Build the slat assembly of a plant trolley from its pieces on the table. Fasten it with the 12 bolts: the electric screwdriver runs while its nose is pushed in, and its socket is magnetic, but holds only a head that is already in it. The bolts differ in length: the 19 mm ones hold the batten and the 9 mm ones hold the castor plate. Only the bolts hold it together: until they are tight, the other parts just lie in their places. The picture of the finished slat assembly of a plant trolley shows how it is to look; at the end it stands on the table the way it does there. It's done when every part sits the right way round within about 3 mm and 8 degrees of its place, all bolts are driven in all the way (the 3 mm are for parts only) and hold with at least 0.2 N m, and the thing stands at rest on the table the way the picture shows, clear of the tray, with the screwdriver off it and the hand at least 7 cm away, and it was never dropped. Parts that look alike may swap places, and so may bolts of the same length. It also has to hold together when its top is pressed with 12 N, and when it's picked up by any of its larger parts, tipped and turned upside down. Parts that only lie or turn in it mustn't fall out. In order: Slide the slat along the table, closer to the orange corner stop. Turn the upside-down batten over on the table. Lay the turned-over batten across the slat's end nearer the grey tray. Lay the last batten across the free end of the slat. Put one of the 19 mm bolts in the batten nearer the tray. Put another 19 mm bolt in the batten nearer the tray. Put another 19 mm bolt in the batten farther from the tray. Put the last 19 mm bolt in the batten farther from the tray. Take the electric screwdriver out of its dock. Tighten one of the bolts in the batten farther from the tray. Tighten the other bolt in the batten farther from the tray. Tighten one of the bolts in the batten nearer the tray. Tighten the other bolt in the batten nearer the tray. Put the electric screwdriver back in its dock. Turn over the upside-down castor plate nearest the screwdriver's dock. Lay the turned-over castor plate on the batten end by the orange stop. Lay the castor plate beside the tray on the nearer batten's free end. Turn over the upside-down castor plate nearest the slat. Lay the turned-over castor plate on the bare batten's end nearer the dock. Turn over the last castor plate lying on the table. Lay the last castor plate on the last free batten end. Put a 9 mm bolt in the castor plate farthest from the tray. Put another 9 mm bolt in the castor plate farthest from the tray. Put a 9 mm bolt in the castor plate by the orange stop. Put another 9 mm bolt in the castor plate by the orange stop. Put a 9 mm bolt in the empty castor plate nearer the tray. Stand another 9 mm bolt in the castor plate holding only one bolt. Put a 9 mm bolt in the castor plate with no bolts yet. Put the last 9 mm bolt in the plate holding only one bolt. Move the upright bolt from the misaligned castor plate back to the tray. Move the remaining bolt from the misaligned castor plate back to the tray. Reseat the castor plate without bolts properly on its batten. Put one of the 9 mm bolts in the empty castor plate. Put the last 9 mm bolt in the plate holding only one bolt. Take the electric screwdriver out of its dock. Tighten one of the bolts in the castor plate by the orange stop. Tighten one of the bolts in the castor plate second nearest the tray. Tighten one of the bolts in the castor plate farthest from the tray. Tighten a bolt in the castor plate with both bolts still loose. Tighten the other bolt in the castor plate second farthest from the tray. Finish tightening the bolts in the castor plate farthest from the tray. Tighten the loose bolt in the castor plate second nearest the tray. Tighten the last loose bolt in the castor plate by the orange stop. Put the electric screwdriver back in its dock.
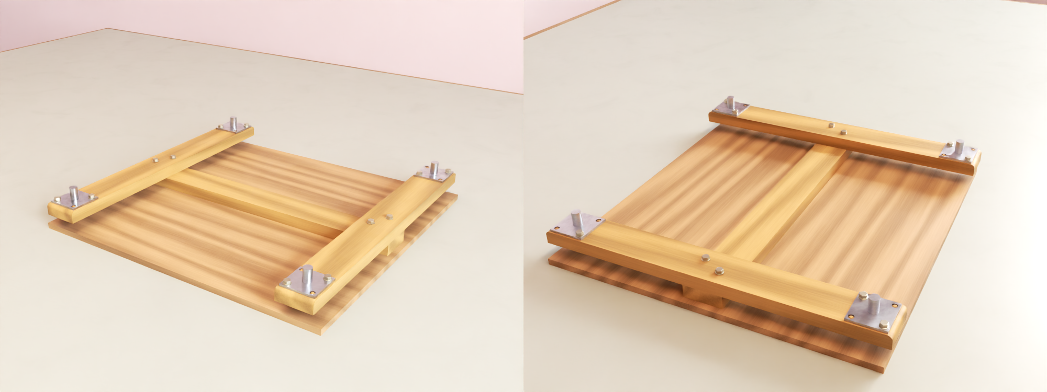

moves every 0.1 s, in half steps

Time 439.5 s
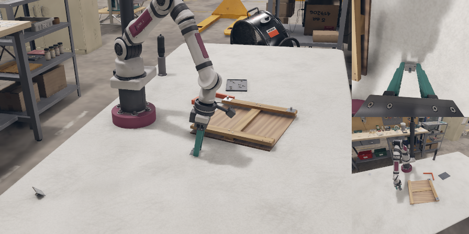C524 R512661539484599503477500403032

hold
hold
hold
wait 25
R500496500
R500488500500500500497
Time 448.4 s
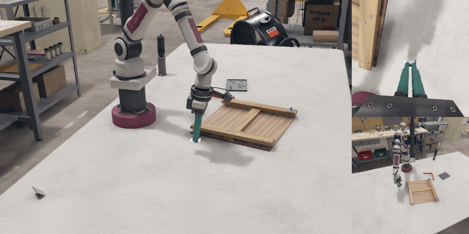C524 R511649543487599502481499402006

R507458555501450502500
R509466562503444501500
R511472562503442501500
R509480562503442501500
R507488561503442501500
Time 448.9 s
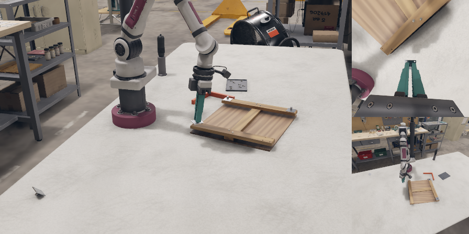C524 R513640559487599494530498405006

R503498558502442499500
R503506558502442499500
R503514556503444501500
R502520552503448501500
R503520543502458499500
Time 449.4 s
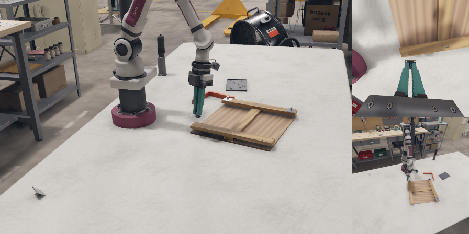C524 R513642573491599488573499432006

R501518531502472499500
R500512519502484499500
R499506509502492499500
hold
hold
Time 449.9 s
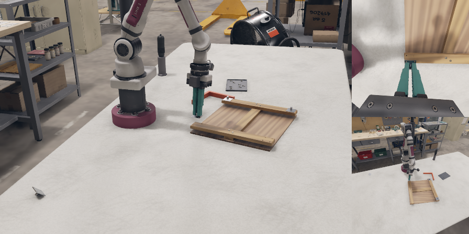C524 R513645578493599488583499444006

hold
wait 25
R500504500
R503510501
R503516501500502500500
R501520504
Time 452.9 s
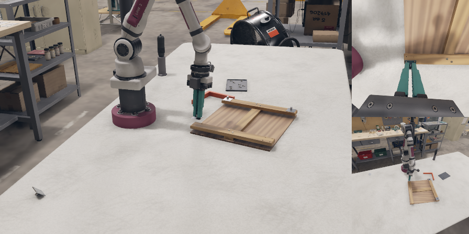C524 R514647578493599488582499443006

R499522504500502500500
R499522503
R499518503
R500512500
R500508500
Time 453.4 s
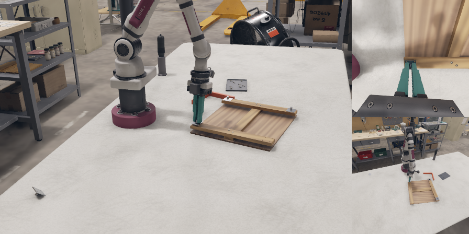C524 R514652578493599488582499442006

R500508500
R500506500
R500504500
hold
R500502500
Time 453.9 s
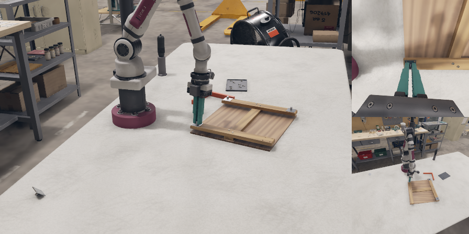C524 R514653578493599488582499442006

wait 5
R500502500500500500537
hold
R500500500
hold
hold
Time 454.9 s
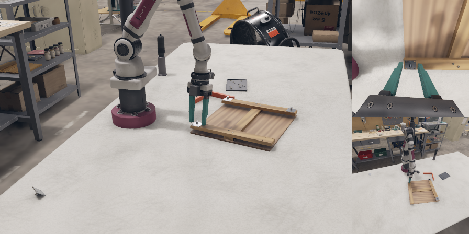C524 R514653578493599488582499442043

hold
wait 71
R500494500
R500486500500500500505
R497472497
R494462489
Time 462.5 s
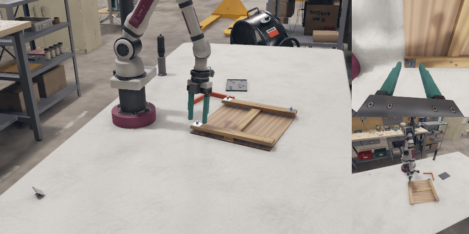C524 R513650578493599488582499442048

R488456474
R479456459502498499507
R468462439502496499500
R458470425502496499506
R449478419500496500500
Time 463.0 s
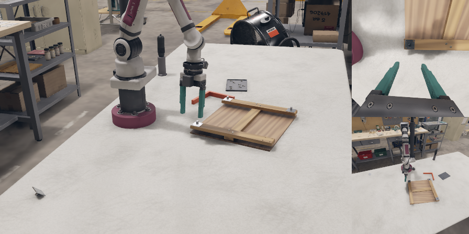C524 R507640566495599491583499444061

R447482418500496500506
R443484419501496502500
R440488422501496502505
R438492423
R434494424498498501503
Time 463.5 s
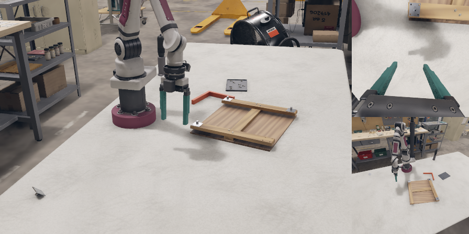C524 R492636545496600493585499447072

R432496425500496500500
R430498425501496502500
R425500429501496502500
R422502432
R421504435499496503500
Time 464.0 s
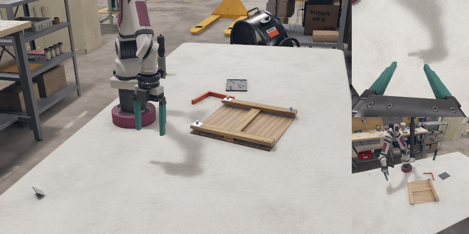C524 R474635525498600495586499450075

R421506437501496502500
R420508439
R419510442501498502500
R417512442500496500500
R416514445
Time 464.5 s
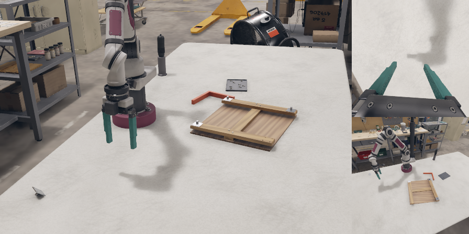C524 R453637509500600496588499453075

R413514450499496503500
R412514452501496502500
R410516455
R409518457501498502500
R408520462501496502500
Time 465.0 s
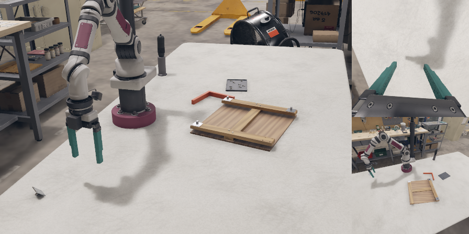C524 R431641497500600498589499455075

R409522466500496500500
R408526468
R405528471501498502500
R412528475501496502500
R424530478
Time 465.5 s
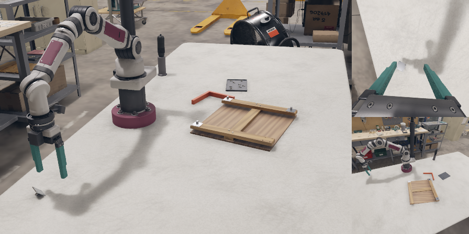C524 R407647488501600500591499458075

R443526485
R460518492
R477510495501498502500
hold
R497502499498500501500
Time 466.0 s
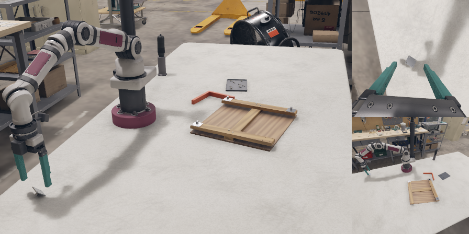C524 R398651486501600500591499459075

hold
hold
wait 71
R500500500500500500497
R500500500502504499500
R500500500502510499489
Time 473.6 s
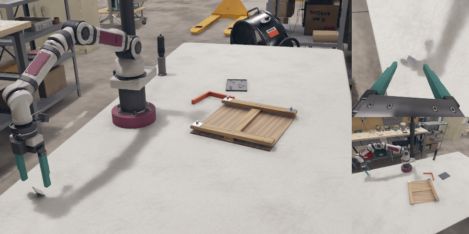C524 R398651486501600500590499457066

R499500498502518499500
R499500498503526497490
R497502499505536496500
R497504499506544494493
R497506497505542494500
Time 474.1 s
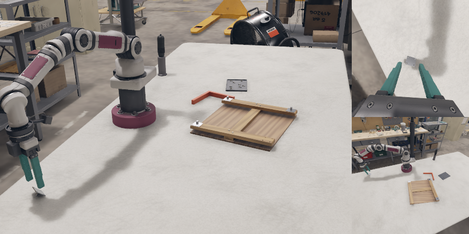C524 R398652486505600503573498432047

R497510497505534496500
R499514498503524497500
R500518500501514497500
R500520500500506500500
R500518500500502500503
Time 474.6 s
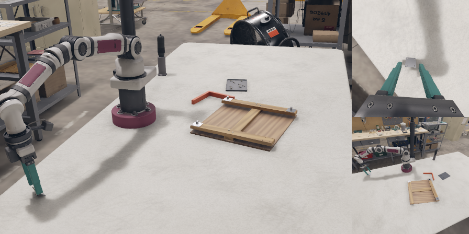C524 R397656485508600505561499421047

R500516500500500500500
R499510498500500500496
hold
hold
R500500500
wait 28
R500500500500500500460
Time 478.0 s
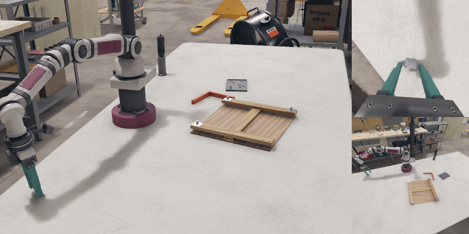C524 R397658485508600505561499421046

R500500500500500500460
R500500500500500500460
R500500500500500500468
hold
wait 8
R498496501497502505500
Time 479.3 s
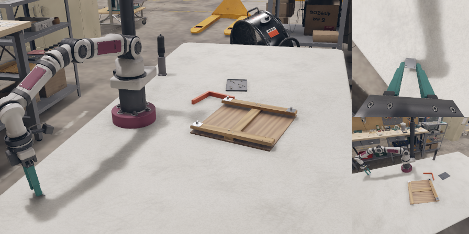C524 R397658485508600505561499421031

R498492501493506511500
R497486499489510518500
R497484499485516526500
R498484501481520533500
R499488503480522538500
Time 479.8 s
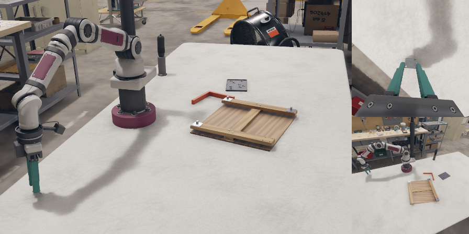C524 R397655485488599493551500414031

R496492501481522540500
R496496501481522540500
R498498501482522541500
R498498501484522543500
R498500501487524544500
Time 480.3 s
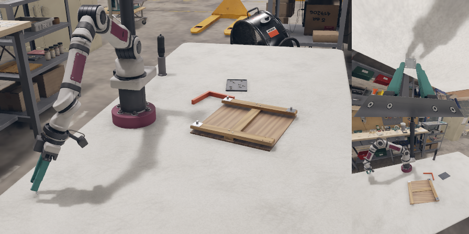C524 R396654486451586483534500406031

R496502501487524544500
R496502499488522542500
R496502499491518537500
R498504501494514529500
R498504501498510520500
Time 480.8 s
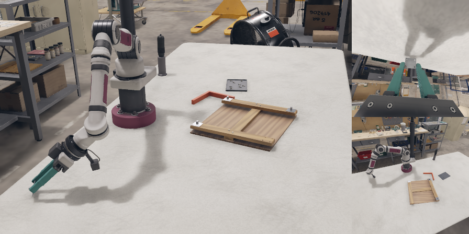C524 R395655486423563487516500401031

R500502500499506511500
hold
hold
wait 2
R500500500500500500508
hold
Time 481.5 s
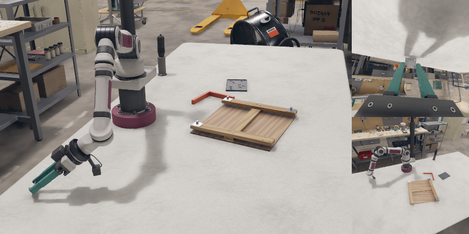C524 R395655486420559489514500401031

R500502500
R500504500499500498500
R500506500
R503506501502500493500
R505506503502500487500
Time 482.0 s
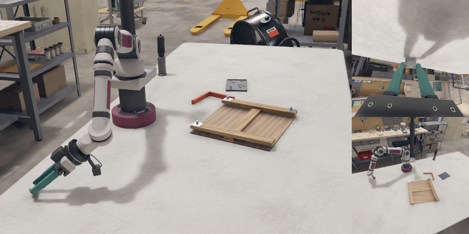C524 R395656486422562489514500401031

R507508502502500479500
R509508503504500472500
R509506503505500469500
R509506501503500470500
R508506500503500470500
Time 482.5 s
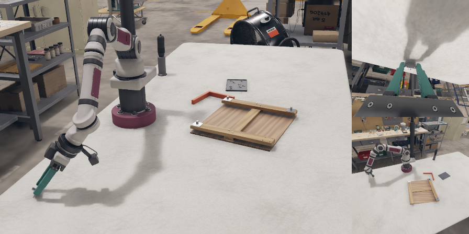C524 R398658487440579492513500401032

R508508500503500470500
R508508500503500470500
R506508500502500468500
R506510500502500468500
R504510501503500470500
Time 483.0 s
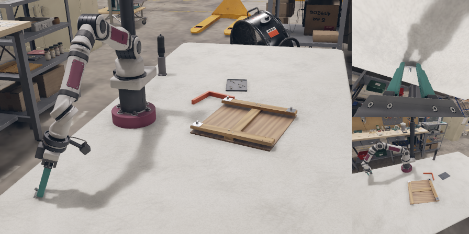C524 R400660487465593494513499401032

R504508501504500472500
R503506501504498474500
R502506499502498480500
R500506500500500487500
R500504500501500491500
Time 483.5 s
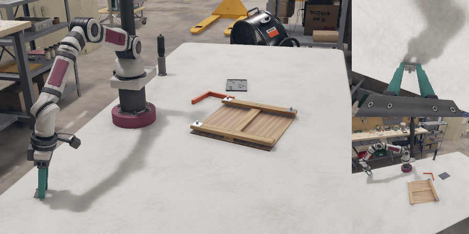C524 R401661487483598496514499401032

hold
hold
hold
hold
R500502500500500500520
hold
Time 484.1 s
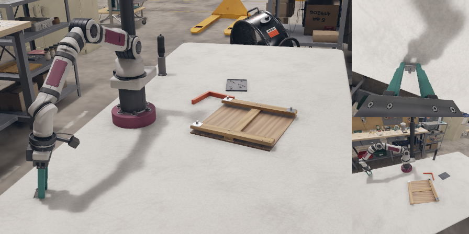C524 R401661487484599497514499401032

hold
hold
hold
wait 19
R500494500
R500484500
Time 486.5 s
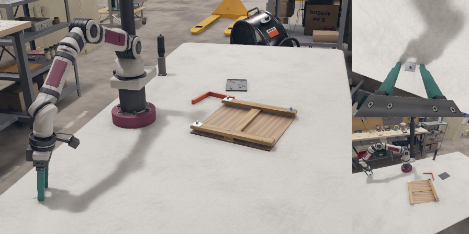C524 R401660487484599497514499401052

R501476502
R501474502
R500480500
R500490500
hold
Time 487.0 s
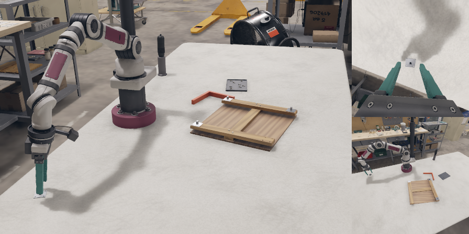C524 R401655487484599497514499401052

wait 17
R500500500500502500496
R500500500499506498500
R498500501499512496485
R496500499499524490500
R496502499500536485489
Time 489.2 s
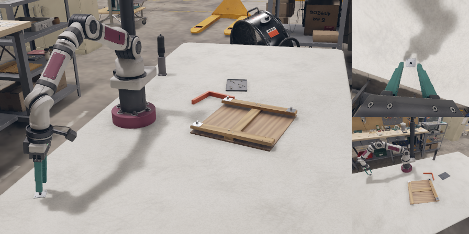C524 R401655487487599498504498400037

R496504499499542484500
R493506498497542484496
R495510497498534486500
R496516501499524490500
R498518501499512496500
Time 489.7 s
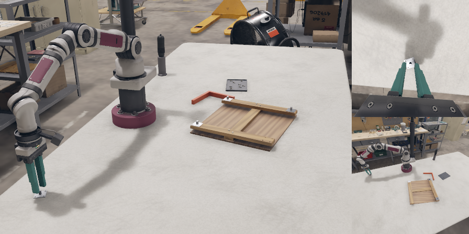C524 R400657487500600499471499404022

R500518500
R502516499
R502512499
R500508500
R500504500
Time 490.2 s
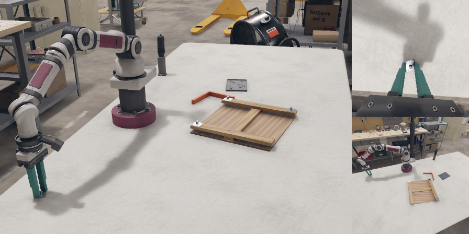C524 R400661487500600499470499405022

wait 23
R500500500
R500496500500500500478
hold
hold
hold
hold
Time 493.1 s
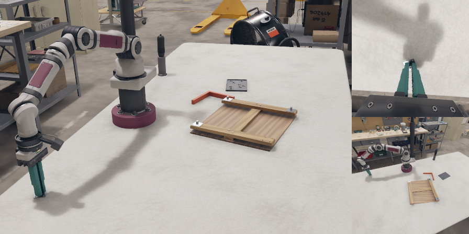C524 R400661487500600499470499405006

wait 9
R500492500
R500482500
R504470499500498500500
R512460498500494500500
R531456499500488500500
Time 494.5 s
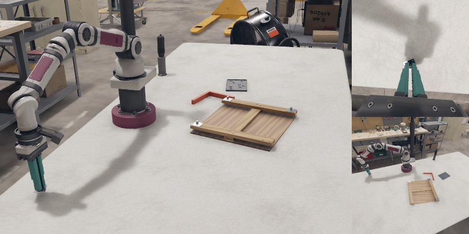C524 R401655486500600499471499404006

R552456498502480499500
R570462497502472499500
R585470498502466499500
R592476500501464497500
R595480503501462497500
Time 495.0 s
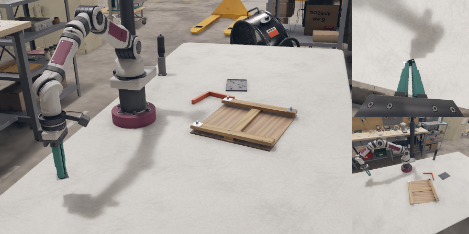C524 R420645486500600499497499400006

R596482505501462497500
R595484508499462498500
R595486510499462498500
R596486512502462499500
R596486512502462499500
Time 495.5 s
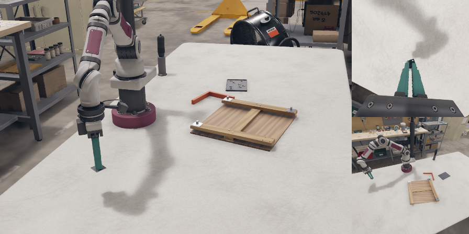C524 R445641489500600499532499405006

R595486514501464497500
R597486515501464497500
R600488519501462497500
R601492521501462497500
R600494523501462497500
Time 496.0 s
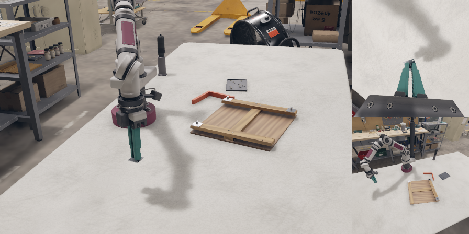C524 R471638494500600499562499421006

R596494526499462498500
R595494529499462498500
R593496529502462499500
R594496531502462499500
R592496534501464497500
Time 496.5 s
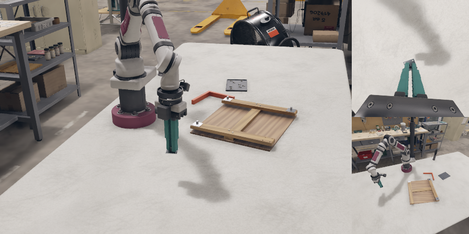C524 R495636502500600499585500447006

R592496538501464497500
R594498539501462497500
R594502539499462498500
R593504542499462498500
R590502545501462497500
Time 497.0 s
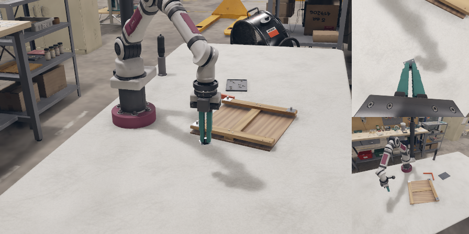C524 R520636513500600499598500479006

R588504548501462497500
R588508548501462497500
R586510546501462497500
R584512547499462498500
R583514549499462498500
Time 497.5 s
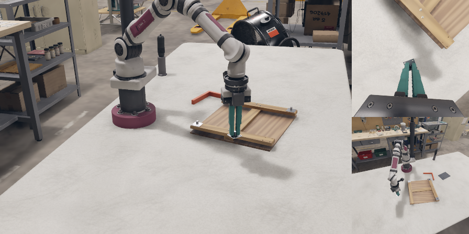C524 R542638526501600500599500513006

R581514552502462499500
R581514556502460499500
R581518558501460497500
R574520554499464498500
R563520547499470498500
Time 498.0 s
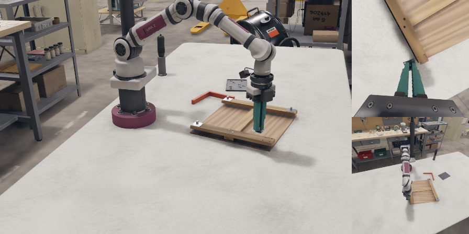C524 R562642540500600500588500547006

R547518536501476497500
R533512523501484497500
R516506512
hold
hold
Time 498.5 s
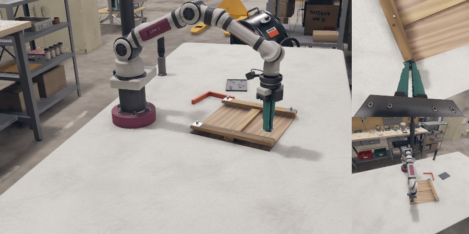C524 R570645546501600501582499557006

R500500500500498500500
hold
R500500500500500500500
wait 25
R500502500
R501506497
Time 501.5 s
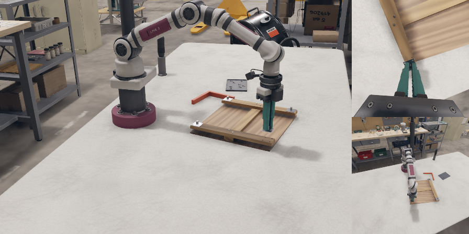C524 R570645546501600501582499557006

R501512497
R499518498500502500500
R499522498
R499522498
R499518498
